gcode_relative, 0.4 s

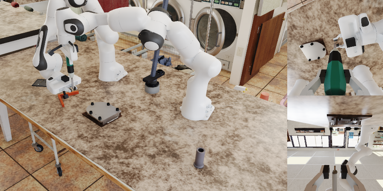R 470 -228 120, 0 99 -15, -100 0 0, 22. L 472 -217 305, 0 0 -100, -32 -95 0, 33. Camera 1308 1005 924, -67 -55 -51, -64 77 2

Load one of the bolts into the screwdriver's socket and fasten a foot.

T1 G91 G1 X0.2 Y-2.3 Z-0.3
T2 G91 G1 X-0.9 Y2.7 Z0.8 A0.0 B0.0 C0.0 S0.0
